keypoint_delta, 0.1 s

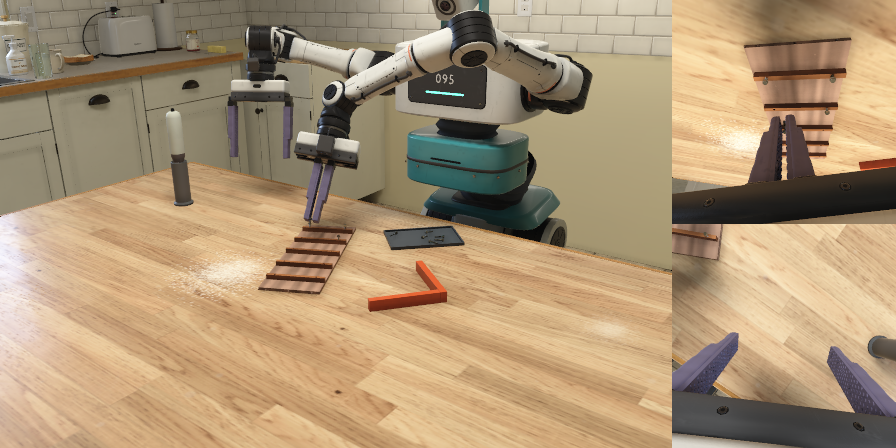R -191 387 1516, -5 97 -23, -97 0 23, 117. L -63 456 1263, -25 81 -53, 96 15 -22, 6. Base. Camera 1275, -1 35 94, 100 3 0

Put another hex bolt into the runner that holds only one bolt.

R500500500 L490504499492498501503504506 B500500500
